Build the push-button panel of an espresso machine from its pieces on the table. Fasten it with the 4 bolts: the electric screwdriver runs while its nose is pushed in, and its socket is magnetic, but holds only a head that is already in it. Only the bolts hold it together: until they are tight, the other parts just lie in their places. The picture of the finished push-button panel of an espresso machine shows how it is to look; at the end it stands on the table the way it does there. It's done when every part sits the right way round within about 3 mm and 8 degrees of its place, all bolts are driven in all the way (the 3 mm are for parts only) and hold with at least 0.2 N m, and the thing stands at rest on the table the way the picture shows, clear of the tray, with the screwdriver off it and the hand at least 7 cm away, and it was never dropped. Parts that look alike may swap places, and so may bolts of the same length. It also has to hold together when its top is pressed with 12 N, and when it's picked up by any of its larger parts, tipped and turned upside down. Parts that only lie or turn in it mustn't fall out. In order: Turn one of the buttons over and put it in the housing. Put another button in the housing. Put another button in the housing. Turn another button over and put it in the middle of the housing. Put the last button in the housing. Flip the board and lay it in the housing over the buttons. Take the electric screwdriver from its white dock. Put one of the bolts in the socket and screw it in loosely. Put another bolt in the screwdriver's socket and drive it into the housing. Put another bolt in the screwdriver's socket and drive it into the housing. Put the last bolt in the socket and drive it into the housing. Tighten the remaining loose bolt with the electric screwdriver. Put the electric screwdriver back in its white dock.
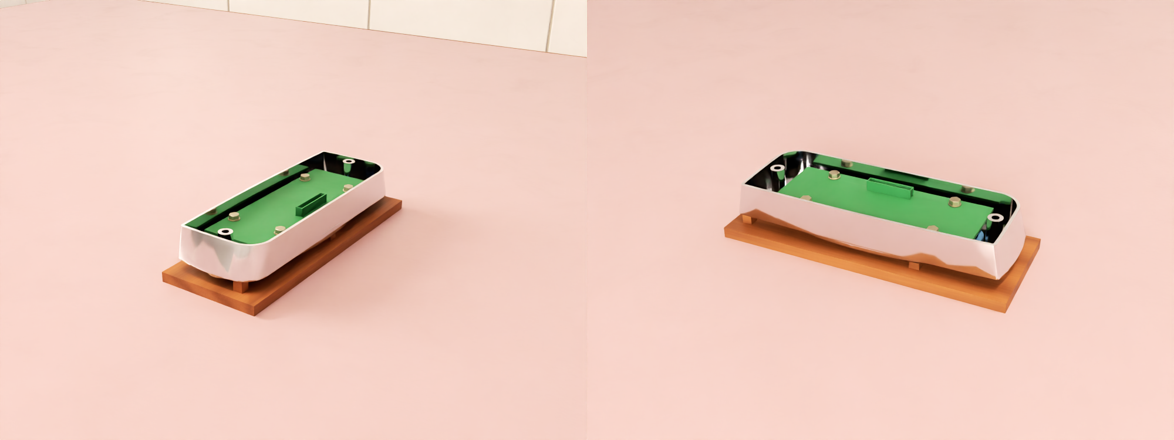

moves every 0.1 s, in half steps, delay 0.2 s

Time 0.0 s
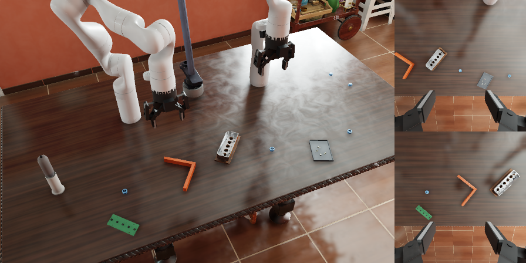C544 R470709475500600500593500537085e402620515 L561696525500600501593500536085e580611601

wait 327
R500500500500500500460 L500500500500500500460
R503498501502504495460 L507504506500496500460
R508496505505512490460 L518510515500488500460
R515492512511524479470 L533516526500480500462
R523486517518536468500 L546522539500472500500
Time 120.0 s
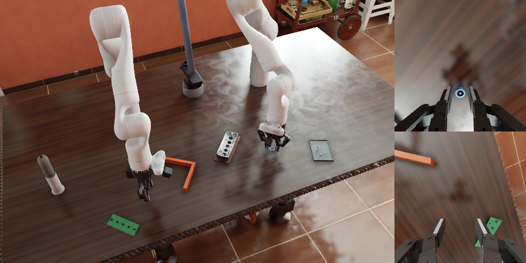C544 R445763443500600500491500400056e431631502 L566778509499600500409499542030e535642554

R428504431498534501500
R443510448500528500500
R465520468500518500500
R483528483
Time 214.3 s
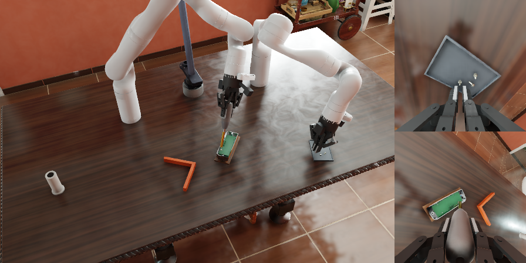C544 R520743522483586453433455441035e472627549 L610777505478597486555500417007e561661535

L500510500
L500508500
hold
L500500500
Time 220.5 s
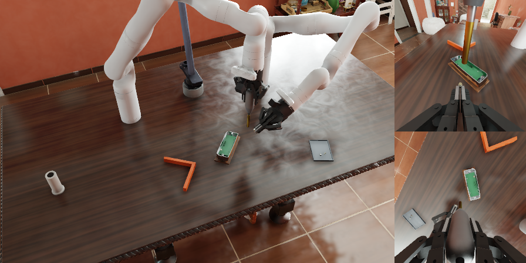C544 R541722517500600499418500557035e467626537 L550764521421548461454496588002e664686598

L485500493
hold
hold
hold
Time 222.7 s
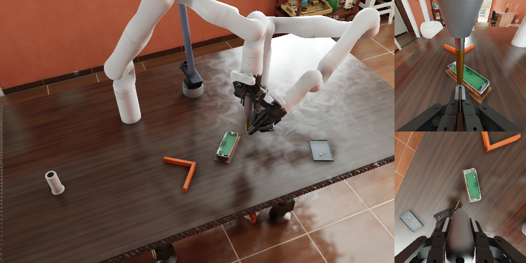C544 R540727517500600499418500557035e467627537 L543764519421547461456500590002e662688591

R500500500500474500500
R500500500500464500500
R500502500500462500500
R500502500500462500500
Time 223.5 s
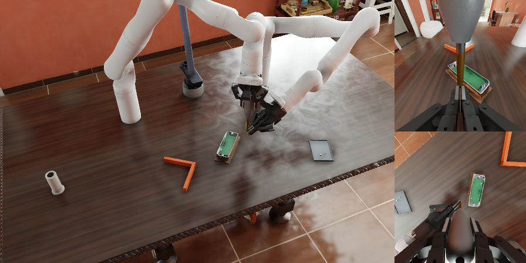C544 R540727517501600499402501518035e466627534 L543764518421547461456500590002e662688591

R500500500500462500500
R501502502500462500500
R501500502500460500500
R501500502500460500500 L500498500499500503500
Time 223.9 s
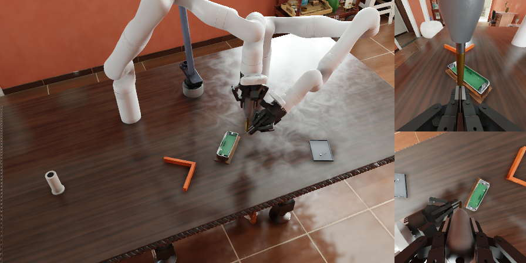C544 R540727517501600500401501490035e465627532 L543764518421547461456500590002e662688591

R500500500500462500500
R500500500500462500500e496506482
R500498500500462500500
R500498500500462500500
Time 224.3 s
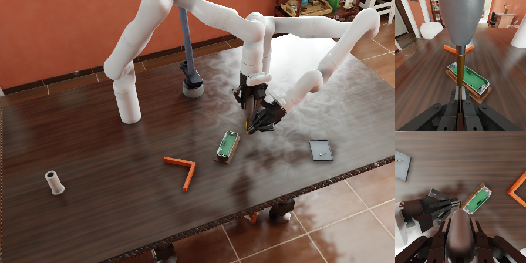C544 R540728517500600499408500461035e465628530 L543763519420546461456500590002e663689592

R499500503500462500500
R499500503500470500500
R500498500
hold
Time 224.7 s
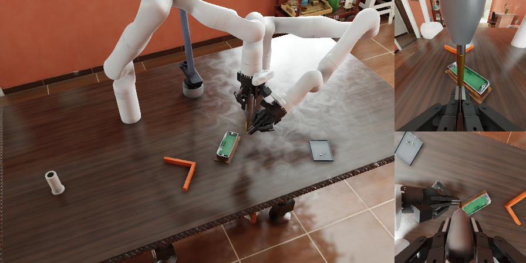C544 R540728517501600499422500437035e464629527 L543763519420546461456500590001e663689592

hold
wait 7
L500502500499500498514
L500502500499500498504
hold
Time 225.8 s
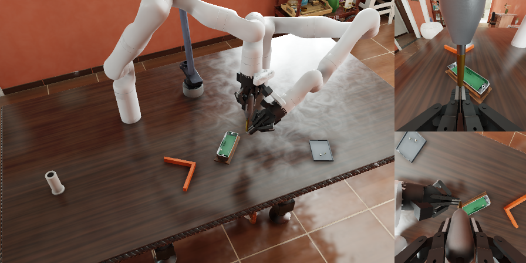C544 R540728517501600499424500435035e464629527 L543763518420546461456500590001e663689592

hold
R500498500
hold
hold
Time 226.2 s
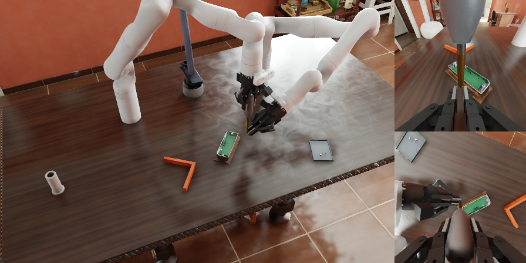C544 R540728517501600499424500435035e464629527 L543764518421547461456501590010e662689592

hold
L505498502
L518496508
L538492518504498501500
L563486528511494502500
R500494500 L578484527522488503500e496430565
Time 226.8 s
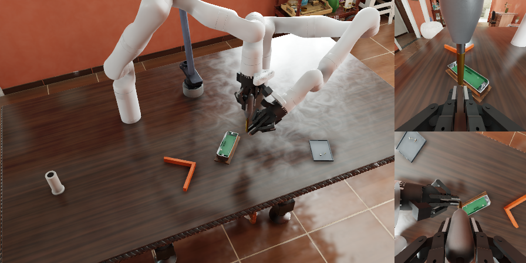C544 R540728517501600499424500435035e464629527 L545763519421547461456500590010e663688594

R500484500 L578490514540478505500
R494480502500498500500 L566494501551470507500
R483490506500496500500 L556498490556466507500
R465508510500494500500 L546500487556464507500
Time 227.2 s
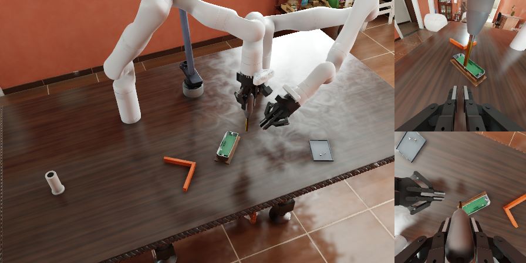C544 R540727517500600499424500435035e464629527 L560761524424552462448485584010e662675605

R449520512502494499500 L541500485553462506500
R446526515502492499500 L538502486550462503500
R457532509500494500500 L533502486546462503500e423422453
R473530508500496500500 L531502486543462501500
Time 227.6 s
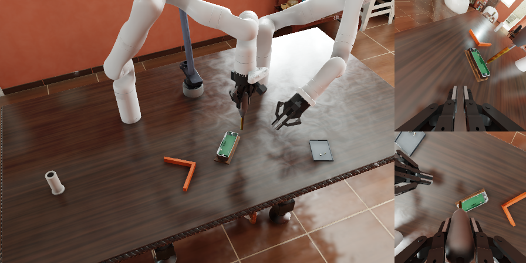C544 R534728519501600500426500432035e458625528 L571760522430563465430453554010e651655600

R486526503 L533500486540464500500
R494522502 L530500489539464501500
R498516501 L530500489536464500500
L528502490534464500500
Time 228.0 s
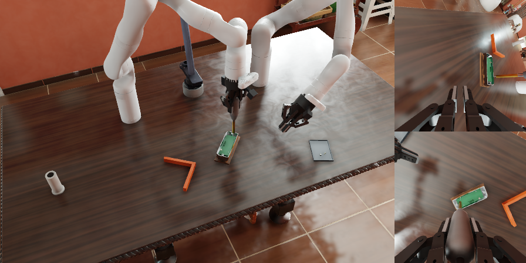C544 R527734521501600500429501430035e454623528 L577761519439573470421440515010e635641591

L530502489532462499500
L527502488532462499500
L526500489529462498500
L526502489529462498500
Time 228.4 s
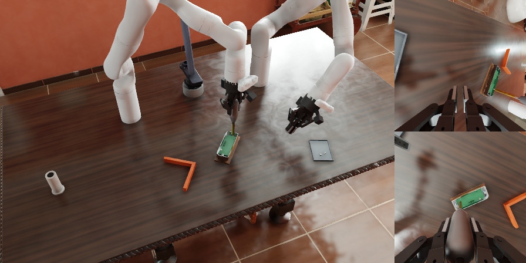C544 R527737521501600500429501430035e455624527 L584761516446580473423441478010e624634585

L528502490529462498500
L528502490528460496500e437486461
L531502491528458496500e424486455
L529500487528454494500e416492450
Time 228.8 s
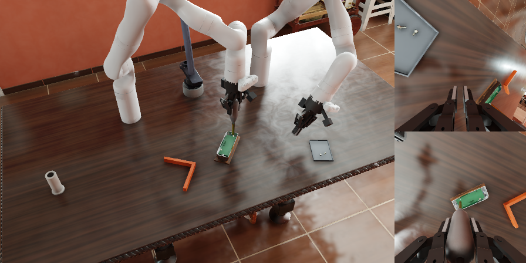C544 R527737521501600500429501430035e455624527 L590761514454586477434450445010e614631579

L534504488530450493500e414498446
L535500485530448493500e412506445
L536500487529446492500e413514442
L533502486526446490500e413520442
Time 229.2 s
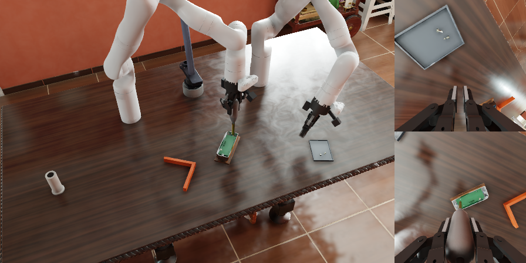C544 R527737521501600500429501430035e455624527 L596762511464592482456466417010e597629570

L533504486524444491500e415530442
L536504487522444490500e414538440
L536504487521442488500e414548440
L534506488519442489500e417560437
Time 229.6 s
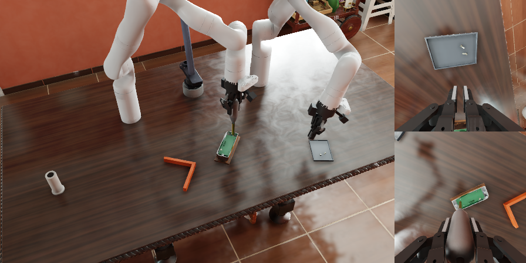C544 R527737521501600500429501430035e455624527 L604762508476596488493486401010e579633558

L534506488517442488500e422570437
L534508488517444488500e429578441
L532516488514448486500e447574449
L529524492510452488500e463568458
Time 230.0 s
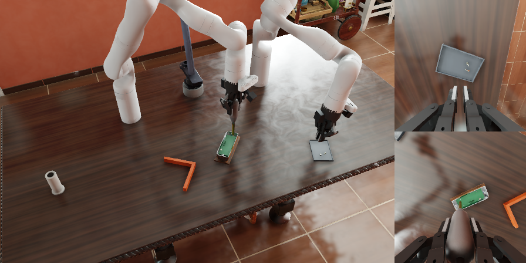C544 R527737521501600500429501430035e455624527 L612762506488599493535498406010e562645546

L523534494507462491500
L518542496506474493500
L510542498502486495500
L504538501
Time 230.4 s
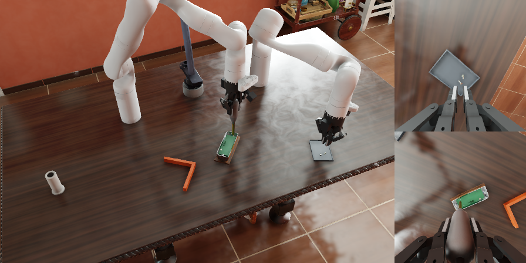C544 R527737521501600500429501430035e455624527 L618766503498600499565501424010e553658537

L500524500
L500510500500500500500
hold
hold
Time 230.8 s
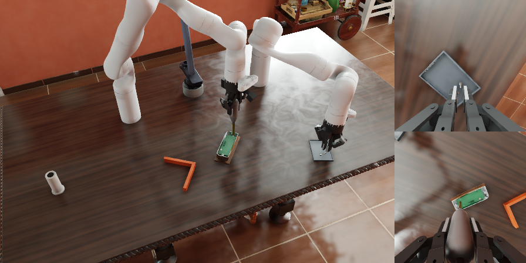C544 R527737521501600500429501430035e455624527 L619774503500600500570500428010e553664534

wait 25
R500500500
R502504499
R503508497
R503508497
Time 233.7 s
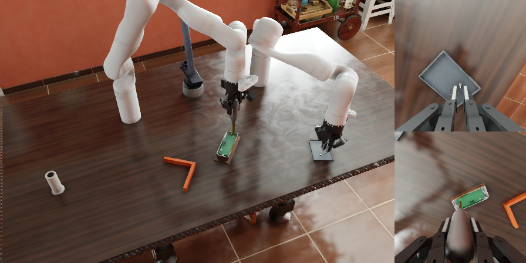C544 R527737521501600500429501430035e455624527 L619774503500600500570500428010e553664534

R503508497
R502508499e502508487
R502510499
R501506497e500508483
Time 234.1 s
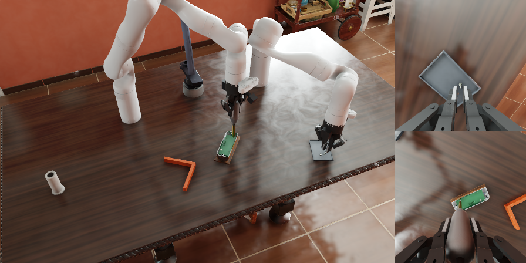C544 R527739520501600500429501430035e456625527 L619774503500600500570500428010e553664534

R499504498
R499502498e499506485
R500502500
R500504500e498508484
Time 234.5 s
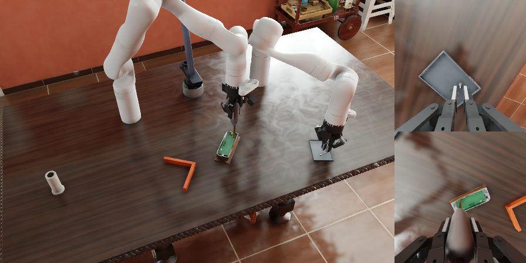C544 R527741520501600500429501430035e456626523 L619774503500600500570500428010e553664534

R502504499
Re501508485
R502500499
R500502500
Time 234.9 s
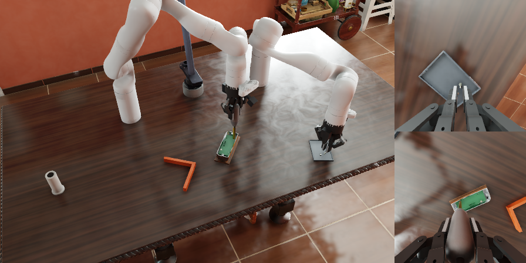C544 R528742520501600500429500430035e456628520 L619774503500600500570500428010e553664534

hold
hold
hold
hold
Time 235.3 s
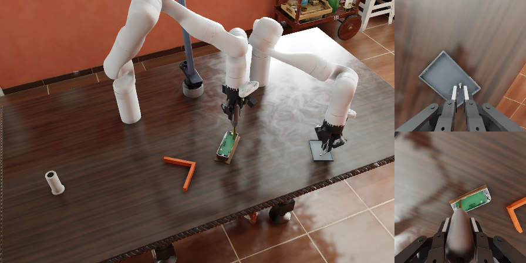C544 R528742520501600500429501430035e456628519 L619774503500600500570500428010e553664534

hold
hold
hold
hold
hold
R500500500
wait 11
R500502500
R498504501
R498508501
R497510499
R497510499
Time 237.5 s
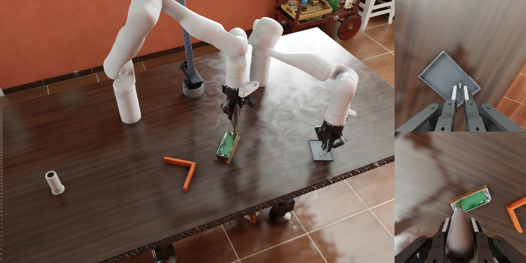C544 R528742520501600500429500430035e456628519 L619774503500600500570500428010e553664534

hold
hold
R498508501
hold
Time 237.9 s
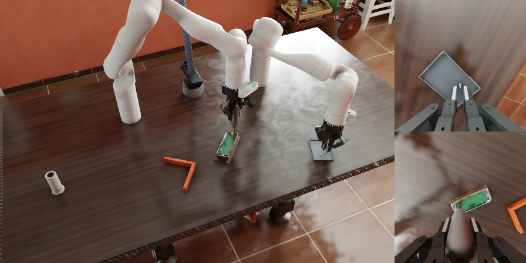C544 R528743520501600500429501430035e456628519 L619774503500600500570500428010e553664534

hold
hold
R500510500
hold
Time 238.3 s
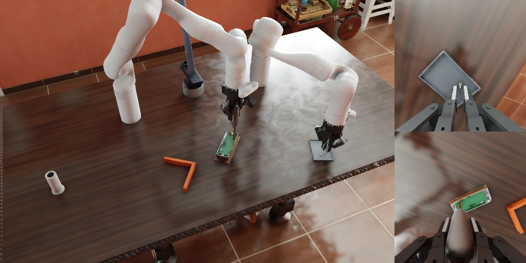C544 R528743520501600500429501430035e456628519 L619774503500600500570500428010e553664534

hold
R497508499
hold
hold
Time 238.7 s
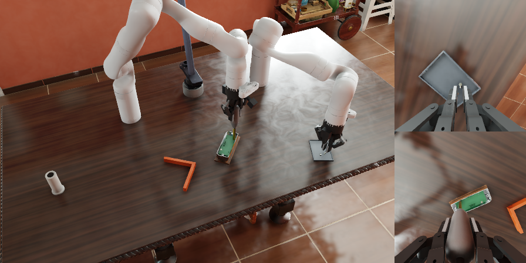C544 R528743520501600500429500430035e457629519 L619774503500600500570500428010e553664534

R498508501
hold
R500510500
hold
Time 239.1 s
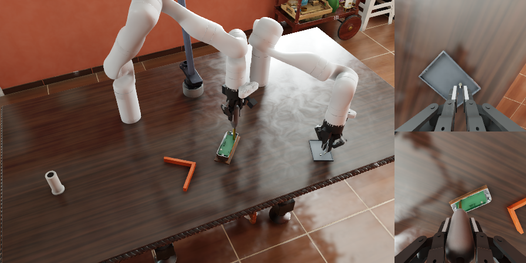C544 R528743520501600500429501430035e457629519 L619774503500600500570500428010e553664534

hold
hold
hold
R498508501
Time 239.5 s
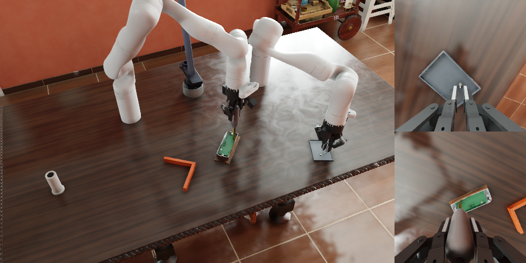C544 R528744520501600500429500430035e457629519 L619774503500600500570500428010e553664534

hold
hold
R498510501
hold
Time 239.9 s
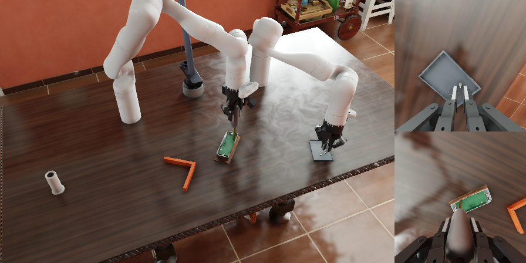C544 R528744520501600500429500430035e457629519 L619774503500600500570500428010e553664534

hold
hold
hold
R497510499
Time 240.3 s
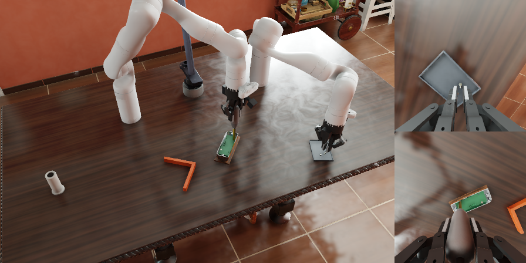C544 R528744520501600500429500430035e457629519 L619774503500600500570500428010e553664534

hold
hold
hold
hold
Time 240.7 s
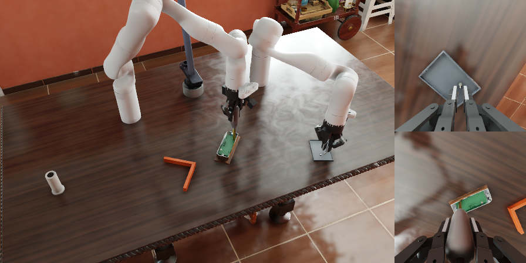C544 R528744520501600500429501430035e457629519 L619774503500600500570500428010e553664534

hold
hold
hold
hold
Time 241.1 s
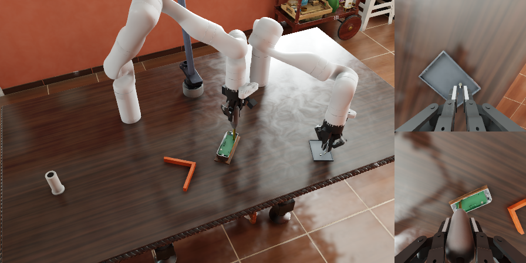C544 R528744520501600500429501430035e457629519 L619774503500600500570500428010e553664534

hold
hold
hold
hold
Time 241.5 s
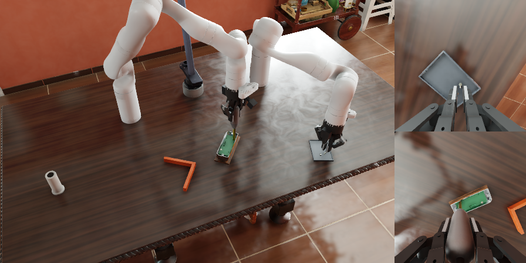C544 R528744520501600500429501430035e457629519 L619774503500600500570500428010e553664534

hold
hold
R497504499
R497502499
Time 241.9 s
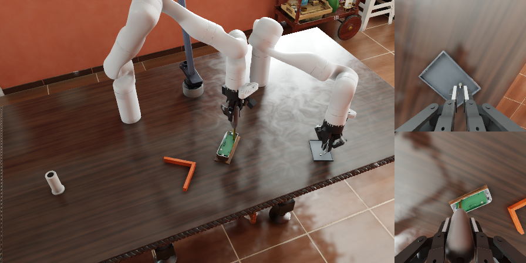C544 R528744520501600500429501430035e457629519 L619774503500600500570500428010e553664534

R500500500
R500500500
hold
hold
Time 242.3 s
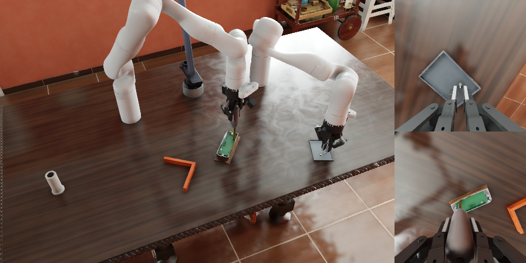C544 R528743520501600500429501430035e456629519 L619774503500600500570500428010e553664534

hold
hold
hold
hold
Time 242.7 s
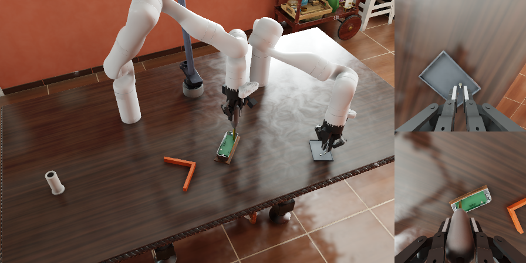C544 R528743520501600500429501430035e457629519 L619774503500600500570500428010e553664534

hold
hold
hold
hold
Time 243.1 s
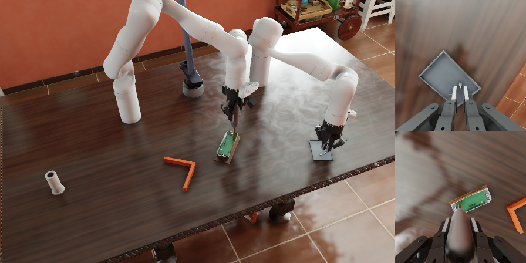C544 R528743520501600500429501430035e457629519 L619774503500600500570500428010e553664534

hold
hold
hold
hold
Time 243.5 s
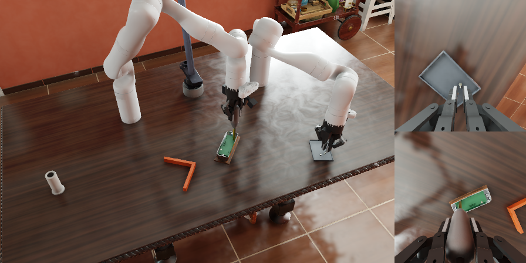C544 R528743520501600500429501430035e457629519 L619774503500600500570500428010e553664534

hold
hold
hold
hold
